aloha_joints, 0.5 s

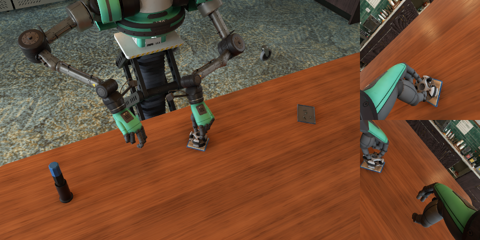R joints 47 75 -59 116 59 -46 24, 477 -267 883, 0 0 -100, 93 36 0, 40, tips 15 19 124, 24 74 125, 7 75 125, -10 40 66, -21 39 60. L joints 48 19 -67 96 13 -83 67, 498 -5 815, -2 1 -100, -100 -4 2, 15, tips 15 -25 124, 15 -65 125, 6 -45 62, -10 -43 56, -22 -42 50. Torso joints 278. Base. Camera 1290 -500 1810, -63 33 -70, 44 90 2
[0.835, 0.333, -1.176, 1.669, 0.220, -1.442, 1.176, 0.15, 0.015, -0.025, 0.124, 0.015, -0.065, 0.125, 0.006, -0.045, 0.062, -0.010, -0.043, 0.056, -0.022, -0.042, 0.050, 0.826, 1.311, -1.021, 2.020, 1.023, -0.811, 0.427, 0.42, 0.015, 0.019, 0.124, 0.024, 0.074, 0.125, 0.007, 0.075, 0.125, -0.010, 0.040, 0.066, -0.021, 0.039, 0.060, 0.278, 0.000, 0.000, 0.000]

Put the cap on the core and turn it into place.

[0.835, 0.332, -1.176, 1.668, 0.220, -1.442, 1.176, 0.17, 0.015, -0.024, 0.124, 0.015, -0.066, 0.125, 0.006, -0.045, 0.063, -0.010, -0.043, 0.055, -0.022, -0.042, 0.050, 0.826, 1.311, -1.021, 2.020, 1.023, -0.811, 0.426, 0.42, 0.015, 0.019, 0.124, 0.024, 0.075, 0.125, 0.007, 0.075, 0.125, -0.010, 0.040, 0.066, -0.021, 0.039, 0.060, 0.278, 0.000, 0.000, 0.000]
